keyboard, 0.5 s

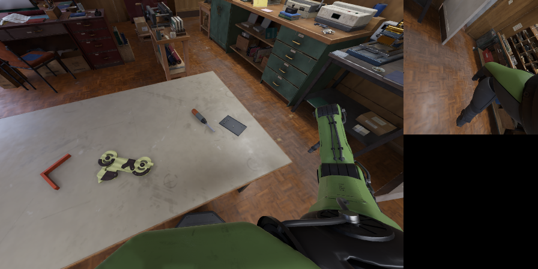R 587 578 303, -12 94 -32, 94 1 -34, 69, tips 15 -12 123, 15 101 125, 6 43 75, -10 40 66. Base. Head -5 54. Camera 1412, 0 81 59, 100 0 0

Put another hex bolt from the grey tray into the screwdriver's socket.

> a25 f10 w25 i1 q7 j3 x27 thumb 0 22 -9 index 0 -19 -4
